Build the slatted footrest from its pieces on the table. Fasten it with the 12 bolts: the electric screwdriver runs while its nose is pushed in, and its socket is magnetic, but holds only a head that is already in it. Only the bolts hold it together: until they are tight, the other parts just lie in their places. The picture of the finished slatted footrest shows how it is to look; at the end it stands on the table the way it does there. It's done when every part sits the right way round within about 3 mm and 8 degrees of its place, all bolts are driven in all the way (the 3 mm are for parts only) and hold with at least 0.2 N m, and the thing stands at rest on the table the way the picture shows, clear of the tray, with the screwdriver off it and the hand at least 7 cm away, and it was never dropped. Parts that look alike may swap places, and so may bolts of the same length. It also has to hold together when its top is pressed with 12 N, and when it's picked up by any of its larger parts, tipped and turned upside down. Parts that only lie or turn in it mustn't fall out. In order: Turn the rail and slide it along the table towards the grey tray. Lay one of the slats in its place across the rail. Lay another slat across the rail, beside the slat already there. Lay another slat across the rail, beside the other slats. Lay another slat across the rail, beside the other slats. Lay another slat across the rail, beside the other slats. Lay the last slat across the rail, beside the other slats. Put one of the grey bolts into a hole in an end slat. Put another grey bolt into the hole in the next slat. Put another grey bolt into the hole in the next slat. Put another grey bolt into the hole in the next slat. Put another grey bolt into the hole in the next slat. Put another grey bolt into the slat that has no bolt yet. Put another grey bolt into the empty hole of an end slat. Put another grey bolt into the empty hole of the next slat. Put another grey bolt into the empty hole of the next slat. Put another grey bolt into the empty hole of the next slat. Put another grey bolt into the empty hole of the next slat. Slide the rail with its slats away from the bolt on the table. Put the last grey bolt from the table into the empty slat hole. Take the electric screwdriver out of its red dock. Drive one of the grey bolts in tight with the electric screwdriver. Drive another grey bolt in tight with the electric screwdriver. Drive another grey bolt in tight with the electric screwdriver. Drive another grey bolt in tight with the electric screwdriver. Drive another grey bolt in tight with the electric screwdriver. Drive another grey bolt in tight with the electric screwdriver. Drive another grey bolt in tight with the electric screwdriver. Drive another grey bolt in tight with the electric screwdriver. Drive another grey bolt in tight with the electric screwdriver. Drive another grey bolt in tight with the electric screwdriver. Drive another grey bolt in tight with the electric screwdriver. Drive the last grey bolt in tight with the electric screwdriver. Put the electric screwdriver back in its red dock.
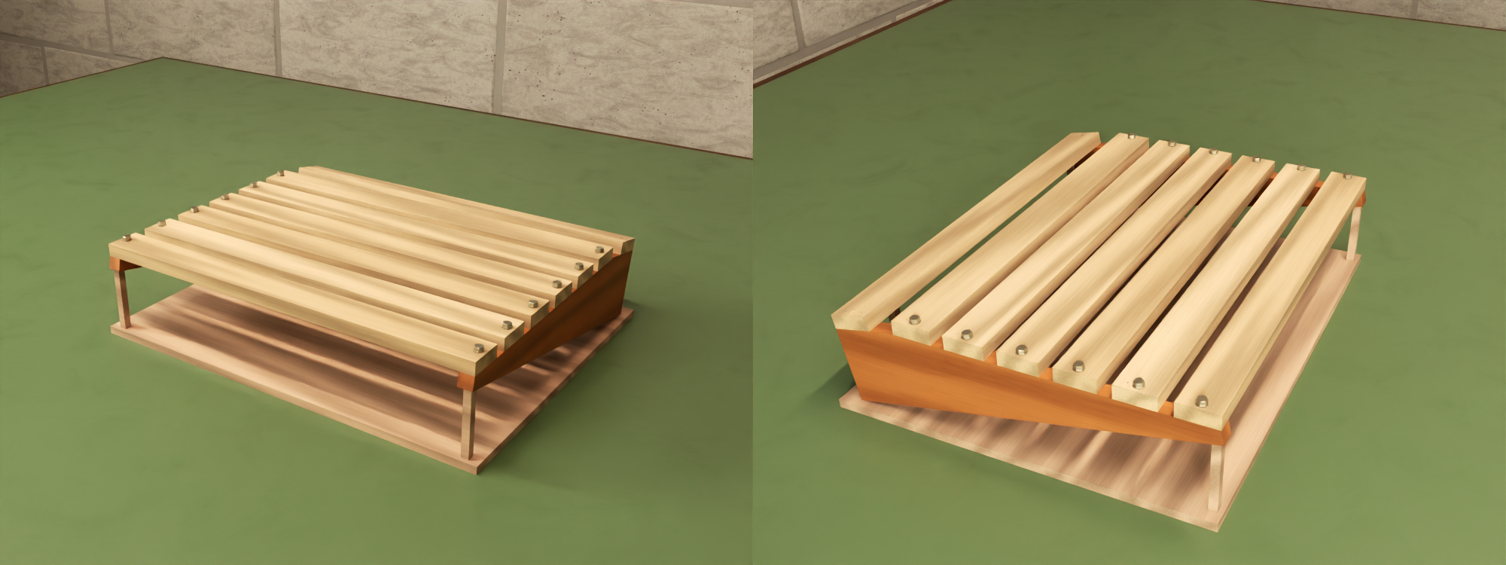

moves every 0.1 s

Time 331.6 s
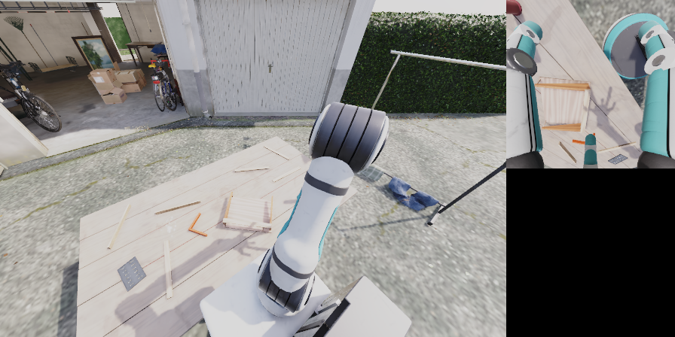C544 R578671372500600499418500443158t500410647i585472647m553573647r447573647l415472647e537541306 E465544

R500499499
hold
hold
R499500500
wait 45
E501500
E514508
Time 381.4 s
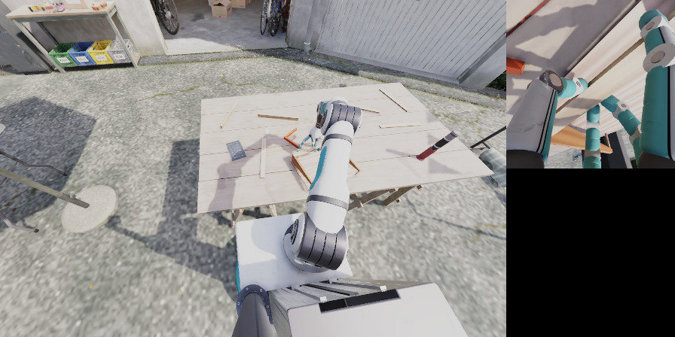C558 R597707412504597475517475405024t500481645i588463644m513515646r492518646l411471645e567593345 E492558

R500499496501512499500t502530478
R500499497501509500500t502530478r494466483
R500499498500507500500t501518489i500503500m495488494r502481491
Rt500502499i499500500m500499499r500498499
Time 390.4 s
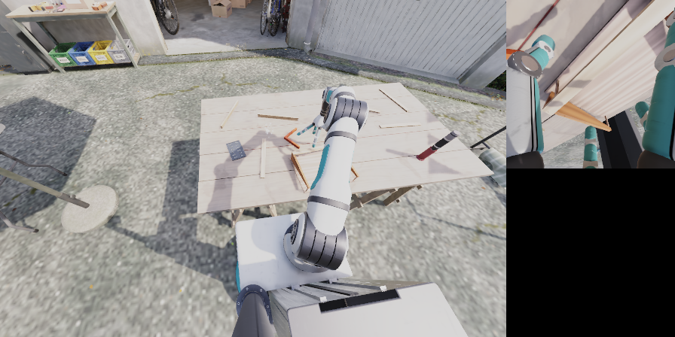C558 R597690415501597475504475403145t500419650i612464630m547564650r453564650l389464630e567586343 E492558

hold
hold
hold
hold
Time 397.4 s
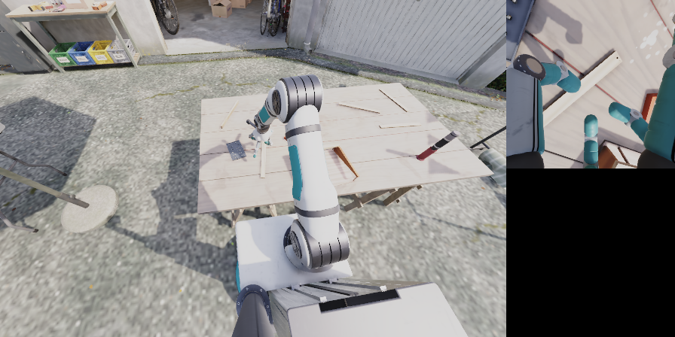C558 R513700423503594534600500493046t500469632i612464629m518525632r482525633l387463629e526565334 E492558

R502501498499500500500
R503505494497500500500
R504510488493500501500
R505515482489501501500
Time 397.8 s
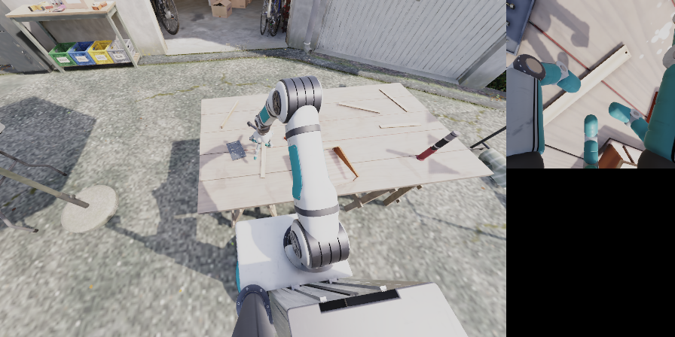C558 R514703420503596529600500493046t500469632i612464629m518525632r482525633l387463629e526566335 E492558

R507520478486501501500
R508525476484501501500
R508526477485500501500
R506524482488500501500
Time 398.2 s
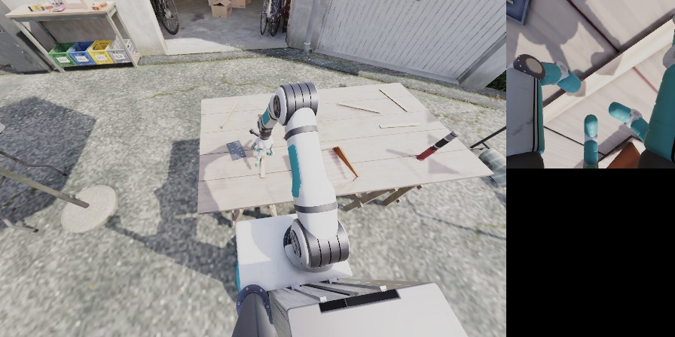C558 R517714409501600505600499492046t500469632i612464629m518525632r482525633l387463629e527573339 E492558

R504520487492500501500
R503514493496501501500
R502507497
R501502499499500500500
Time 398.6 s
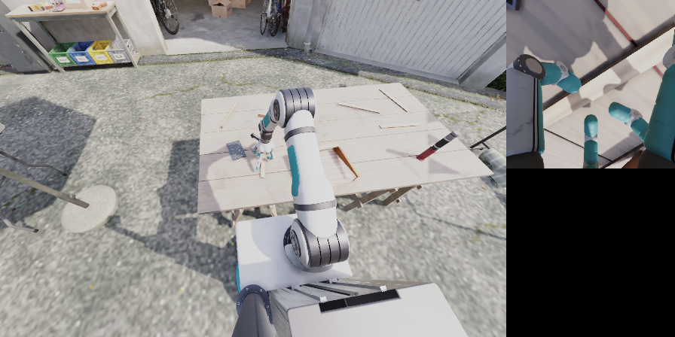C558 R518720406500600500600500491046t500469632i612464629m518525632r482525633l387463629e528578342 E492558

hold
hold
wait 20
R501500499
R501505499
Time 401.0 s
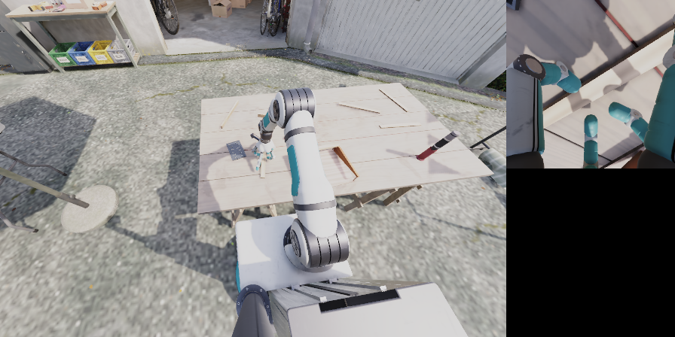C558 R518720407501600499600499491046t500469632i612464629m518525632r482525633l387463629e528578343 E492558

R501511499
R501512500
R501509500
R501505500501500500500
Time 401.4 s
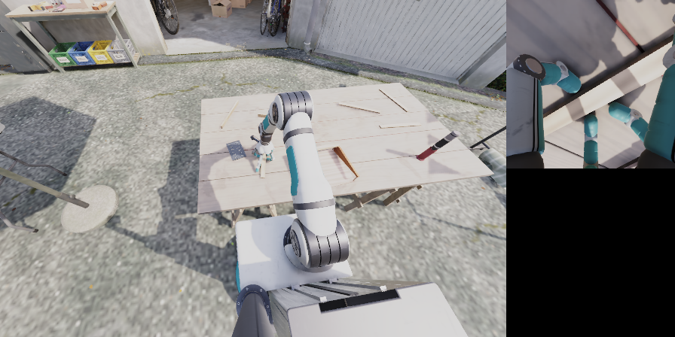C558 R518725407501600499600499491046t500469632i612464629m518525632r482525633l387463629e528582344 E492558

R501504498
hold
Rr499500500
Rt500501500m499498500r501498500
Rt500504500m497496500r503495500
Rt500508501m495493501r505492501
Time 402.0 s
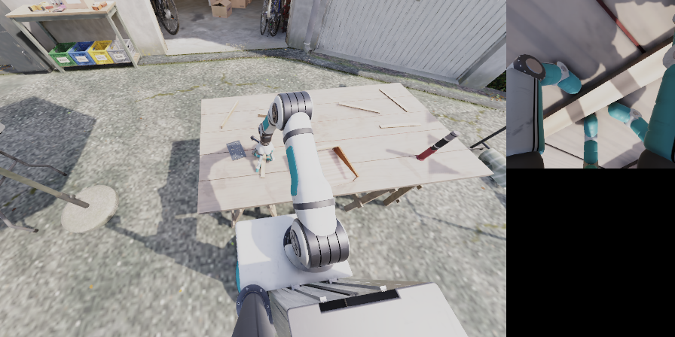C558 R518725407501600500600499491043t500470632i612464629m517524632r483524632l387463629e528582344 E492558

Rt500509501m494491501r506491501
Rt500509501m493491501r507491501
Rt500510500m494492500r504494500
Rt500501498m500500498r501499498
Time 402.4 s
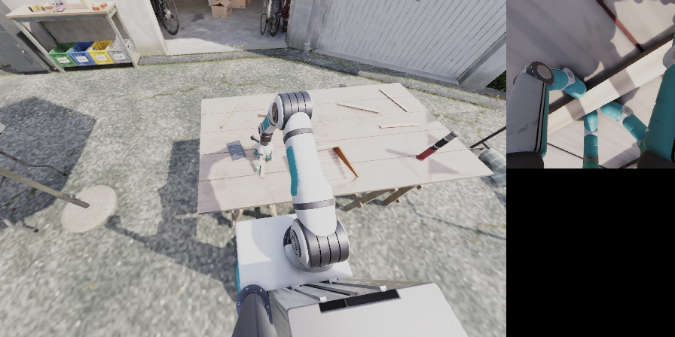C558 R518724407501600500600499491026t500478634i612464629m512517634r488517634l387463629e527582345 E492558

Rt500504495i496501504m499497495r502496495l503501503
R501503498t500506493i494502505m497494493r504493493l506502505
R501499498i494502505r503494495l506502505
R501494498t500507496i494502505m497494497r503493496l506502505
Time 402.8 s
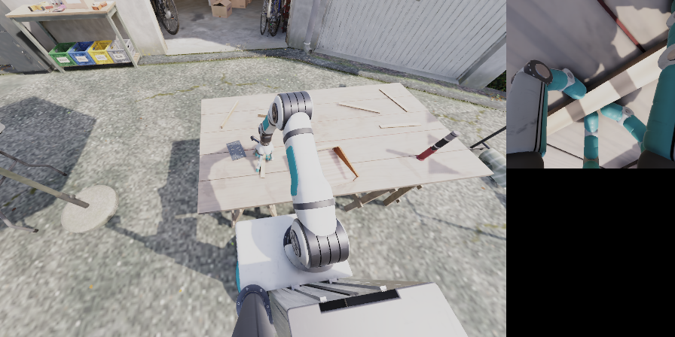C558 R518725407501600500600499491026t500478631i609465633m511517632r489517632l392464633e528582344 E492558

R501487499i494502505l506502505
R500478499i494502505l506502505
R500468500i494502504l506502504
R500462499i494502504r502493496l506502504
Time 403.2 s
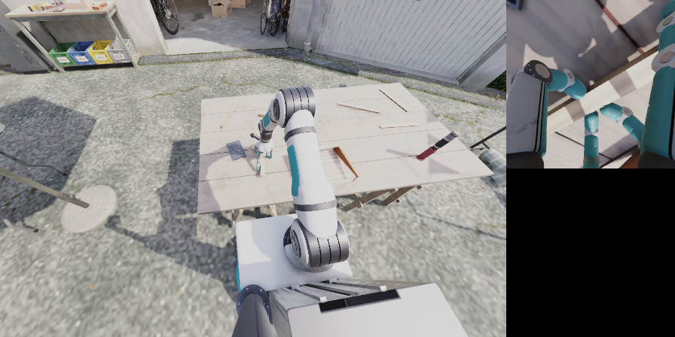C558 R518717406501600500600499491025t500478632i602467638m511517632r489517632l398467638e528576341 E492558

R500459500i494502504m499494496l505502503
R501461499i493502504l506502503
R501467500l505502503
R501476499r501493497l505502503
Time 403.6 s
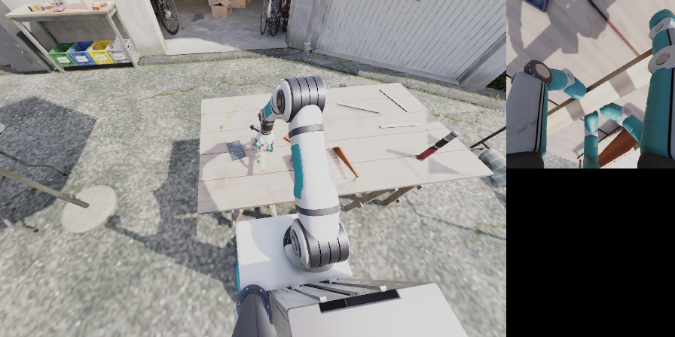C558 R517701407501600500600499491025t500478632i594469643m511516632r489516632l405469642e529566335 E492558

R501488500i496501502l505502502
R501496499m499494497l503501501
Rr501493496l503501501
Ri498501501
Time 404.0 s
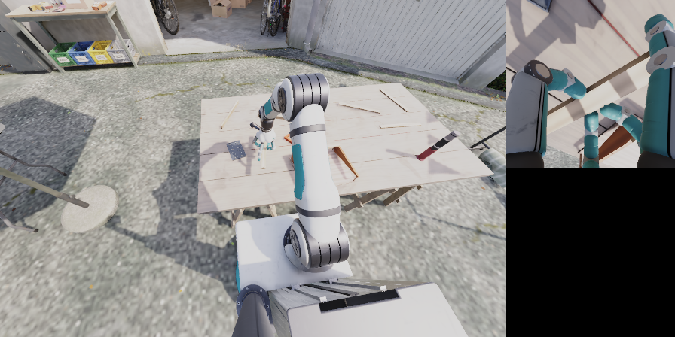C558 R517698406501600500600499491025t500478632i591470644m511516632r489516632l410471644e529564334 E492558

Rm500493497
Rr500493496
hold
Ri499500500
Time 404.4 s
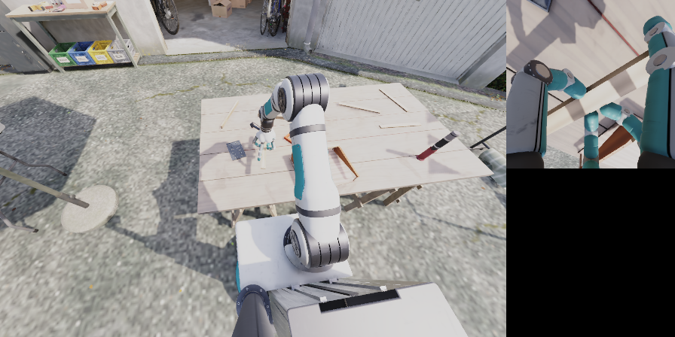C558 R517698406501600500600499491025t500478632i589471645m511516632r489516632l411471645e529564334 E492558

hold
Rr500492496
hold
Rr499492496
Rm501493496
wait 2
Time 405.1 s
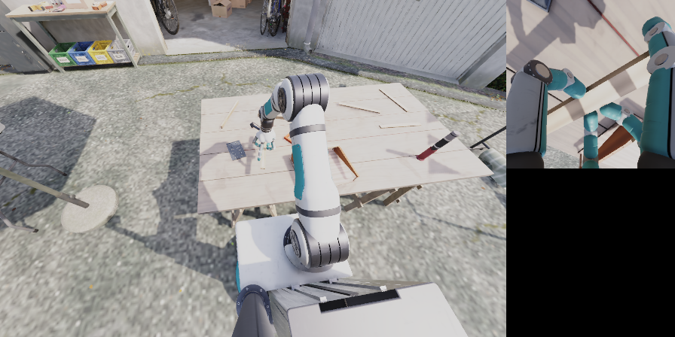C558 R517698406501600500600499491025t500478632i589471645m511516632r489516632l411471645e529564334 E492558

Rm501493497
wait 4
Rt500508495
hold
Rm502493497r499492496
hold
hold
